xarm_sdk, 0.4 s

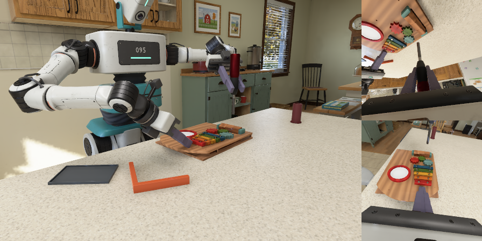R 526 -87 40, 2 77 -64, 100 -2 0, 0. L 546 132 193, 71 -37 -60, 46 89 0, 29. Base. Camera 1026 -543 283, -73 63 -25, 66 75 -2
right.set_servo_cartesian([526.4, -86.7, 40.5, 179.6, -50.3, 89.3])
right.set_gripper_position(0)
left.set_servo_cartesian([546.5, 131.8, 192.8, 179.7, 53.2, 152.2])
left.set_gripper_position(195)
base.move(0.0, 0.0, 0.0)

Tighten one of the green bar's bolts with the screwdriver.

right.set_servo_cartesian([525.8, -87.1, 37.5, 179.8, -50.0, 89.1])
right.set_gripper_position(7)
left.set_servo_cartesian([563.2, 33.0, 185.6, 180.1, 54.3, 145.8])
left.set_gripper_position(0)
